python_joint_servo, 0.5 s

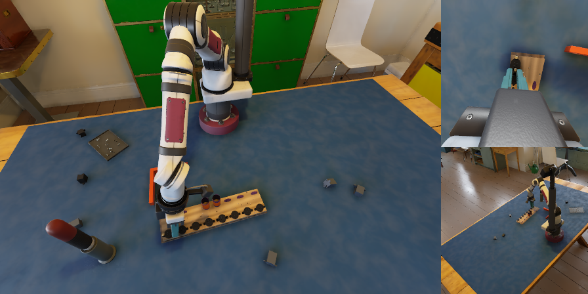R joints 21 48 91 -24 38 65, 444 -203 37, 10 -18 -98, -99 -10 -8, 10. Camera 654 -95 614, -63 9 -77, 18 98 -3
arm.servo_j([0.364, 0.839, 1.592, -0.412, 0.655, 1.142])
arm.gripper.move(0.010)

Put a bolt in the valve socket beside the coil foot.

arm.servo_j([0.424, 0.760, 1.632, -0.325, 0.663, 1.068])
